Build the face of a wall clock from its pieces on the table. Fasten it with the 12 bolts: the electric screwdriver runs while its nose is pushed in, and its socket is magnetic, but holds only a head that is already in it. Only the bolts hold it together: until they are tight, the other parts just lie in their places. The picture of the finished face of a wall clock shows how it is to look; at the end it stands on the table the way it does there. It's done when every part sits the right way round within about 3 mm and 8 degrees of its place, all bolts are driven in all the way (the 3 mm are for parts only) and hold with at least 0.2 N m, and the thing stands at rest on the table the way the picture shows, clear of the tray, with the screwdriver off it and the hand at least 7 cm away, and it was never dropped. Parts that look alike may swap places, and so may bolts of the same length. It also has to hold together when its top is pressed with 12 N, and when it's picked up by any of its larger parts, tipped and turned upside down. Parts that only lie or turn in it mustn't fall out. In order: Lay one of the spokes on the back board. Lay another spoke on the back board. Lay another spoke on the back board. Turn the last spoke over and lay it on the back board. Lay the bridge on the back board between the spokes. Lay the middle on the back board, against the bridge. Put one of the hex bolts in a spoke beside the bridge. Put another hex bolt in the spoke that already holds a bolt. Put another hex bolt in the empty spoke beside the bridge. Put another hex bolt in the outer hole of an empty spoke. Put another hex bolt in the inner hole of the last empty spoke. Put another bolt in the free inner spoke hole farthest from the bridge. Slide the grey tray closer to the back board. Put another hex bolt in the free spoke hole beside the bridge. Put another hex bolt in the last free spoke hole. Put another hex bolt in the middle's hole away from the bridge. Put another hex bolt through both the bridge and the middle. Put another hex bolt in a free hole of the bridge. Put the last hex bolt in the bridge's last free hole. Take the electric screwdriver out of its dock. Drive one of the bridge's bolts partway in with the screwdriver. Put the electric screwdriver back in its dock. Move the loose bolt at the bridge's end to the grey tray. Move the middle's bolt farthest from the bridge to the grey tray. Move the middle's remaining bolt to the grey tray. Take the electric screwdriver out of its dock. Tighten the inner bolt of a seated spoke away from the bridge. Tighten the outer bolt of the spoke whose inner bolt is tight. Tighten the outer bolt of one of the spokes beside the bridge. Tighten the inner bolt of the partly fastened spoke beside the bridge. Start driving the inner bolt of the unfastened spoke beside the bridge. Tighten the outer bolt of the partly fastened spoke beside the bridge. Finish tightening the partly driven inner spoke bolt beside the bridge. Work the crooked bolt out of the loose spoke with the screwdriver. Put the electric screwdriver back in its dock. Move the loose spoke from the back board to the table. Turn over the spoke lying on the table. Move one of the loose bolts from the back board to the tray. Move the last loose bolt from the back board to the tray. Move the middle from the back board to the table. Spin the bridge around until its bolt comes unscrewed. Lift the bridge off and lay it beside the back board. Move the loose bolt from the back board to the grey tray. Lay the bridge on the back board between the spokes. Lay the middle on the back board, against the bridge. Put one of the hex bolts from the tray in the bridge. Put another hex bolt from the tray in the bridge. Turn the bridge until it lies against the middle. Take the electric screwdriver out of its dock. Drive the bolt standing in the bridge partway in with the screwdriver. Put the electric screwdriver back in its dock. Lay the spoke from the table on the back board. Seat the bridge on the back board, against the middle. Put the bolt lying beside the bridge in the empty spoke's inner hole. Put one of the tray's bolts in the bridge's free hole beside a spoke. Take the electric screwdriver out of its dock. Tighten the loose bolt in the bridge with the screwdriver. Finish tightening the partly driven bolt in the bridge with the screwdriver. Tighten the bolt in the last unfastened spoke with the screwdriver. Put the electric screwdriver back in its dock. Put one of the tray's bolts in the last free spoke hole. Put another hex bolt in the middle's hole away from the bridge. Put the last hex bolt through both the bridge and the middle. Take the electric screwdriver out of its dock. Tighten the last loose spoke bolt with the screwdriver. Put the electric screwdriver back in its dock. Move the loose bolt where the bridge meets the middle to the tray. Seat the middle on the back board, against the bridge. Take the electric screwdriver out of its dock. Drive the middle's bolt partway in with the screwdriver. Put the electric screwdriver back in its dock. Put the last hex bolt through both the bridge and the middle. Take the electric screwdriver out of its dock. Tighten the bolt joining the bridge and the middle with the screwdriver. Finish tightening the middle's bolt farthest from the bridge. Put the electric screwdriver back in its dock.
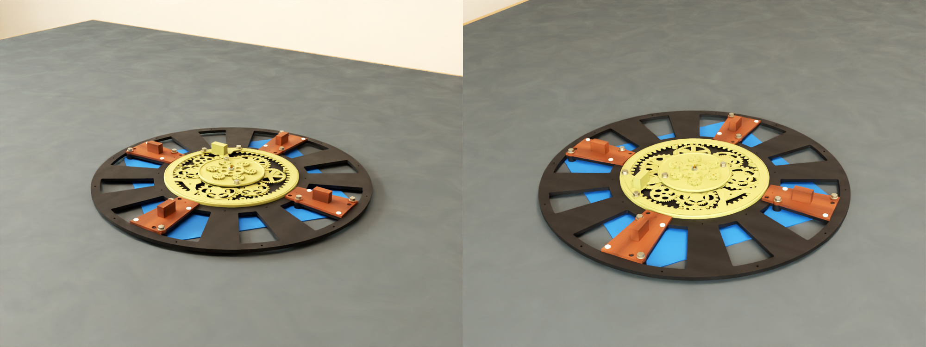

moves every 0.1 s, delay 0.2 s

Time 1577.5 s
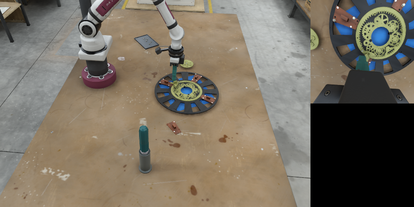C543 R526692497502600498480499402000

R502500494
R502500495
R503500495
R504500495
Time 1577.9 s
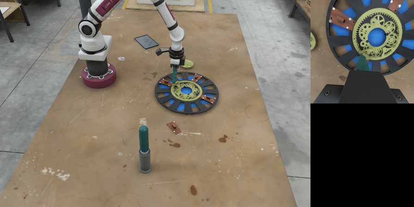C543 R527692494501600499480499402000

R504500496
R504500496
R505500497
R506500498
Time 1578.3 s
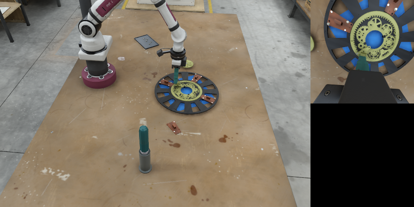C543 R528692492501600498480499402000

R506500498
R506500498500500500500
R506500499
R506500500
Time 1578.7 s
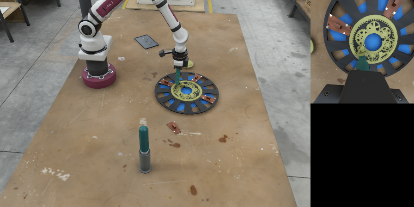C543 R530692491501600498480499402000

R506500501
R506500501
R506499502
R505499503
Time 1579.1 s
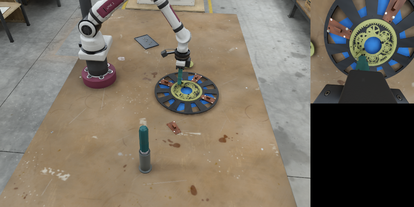C543 R532692491501600498480499402000

R505500503
R505500503
R504500504
R503500505
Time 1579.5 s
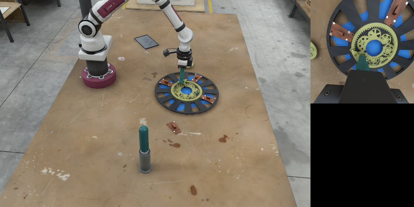C543 R535692492501600498480499402000

R503500505
R503500505
R502500506
R502500506
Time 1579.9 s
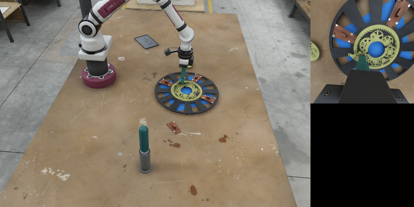C543 R536692494501600498480499402000

hold
hold
hold
hold
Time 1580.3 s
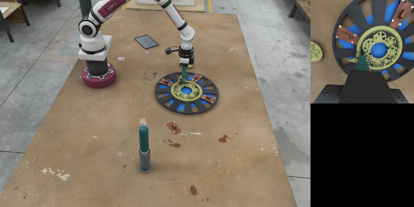C543 R537692496501600498480499402000

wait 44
R499500504
R498500508
R497500510
R495500510
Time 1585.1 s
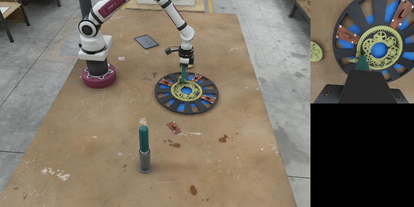C543 R537692497501600498480499402000

R493500508
R492500507
R491500505
R489500503
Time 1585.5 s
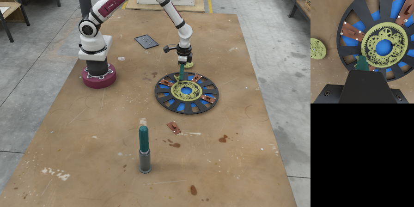C543 R535692500501600498480499402000

R488500501
R489500499
R490500496
R491500494
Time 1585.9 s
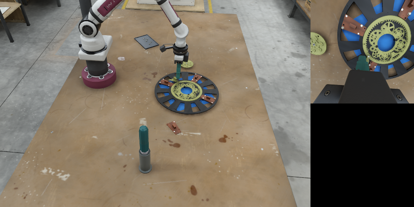C543 R531692502502600498480499402000

R493500492
R494500491
R496500490
R498500489
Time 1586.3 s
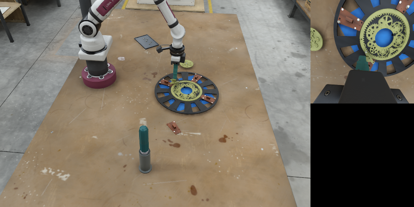C543 R527692499501600499480499402000

R501500489
R503500490500500500500
R505500491
R507500491
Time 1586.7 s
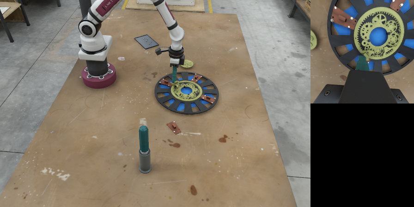C543 R526692495501600499480499402000

R508500493
R509500495
R510500497
R511499499
